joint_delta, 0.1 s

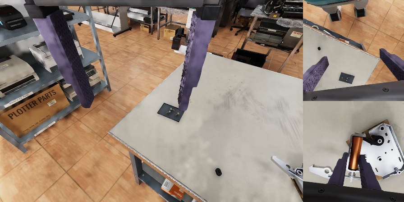R joints 98 94 -108 111 86 -79 58, 342 -483 850, 2 1 -100, -65 -76 -2, 27. L joints 119 17 -71 101 -55 109 -85, 304 35 1167, 0 0 -100, 0 100 0, 128. Torso joints 341. Base. Camera 152 3 1313, 71 3 -70, 4 -100 0

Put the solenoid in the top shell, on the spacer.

R500534508509502486561473 L502500502498502502499500 T498 B500500500
